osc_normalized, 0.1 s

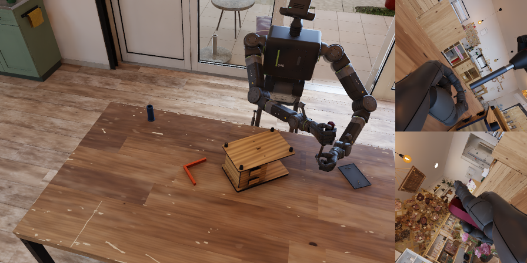R 619 257 1123, 6 96 28, 99 -9 10, 0, tips 67 96 77, 21 34 81, 5 28 67, -11 27 62, -27 37 71. L 616 198 916, 35 -92 17, -94 -35 1, 0, tips 18 -41 105, 19 -54 107, 6 -45 62, -10 -43 56, -22 -42 51. Base. Camera 1743 -56 2065, -70 -20 -69, -27 96 -1

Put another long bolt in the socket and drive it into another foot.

[0.000, 0.000, 0.000, 0.000, 0.000, 0.000, 1.00, 0.000, 0.000, 0.000, 0.000, 0.000, 0.000, 0.000, 0.000, 0.000, 0.000, 0.000, 0.000, 0.000, 0.000, 0.000, 0.000, 0.000, 0.000, 0.000, 0.000, 0.000, 1.00, 0.000, 0.000, 0.000, 0.000, 0.000, 0.000, 0.000, 0.000, 0.000, 0.000, 0.000, 0.000, 0.000, 0.000, 0.000, 0.000, 0.000, 0.000]
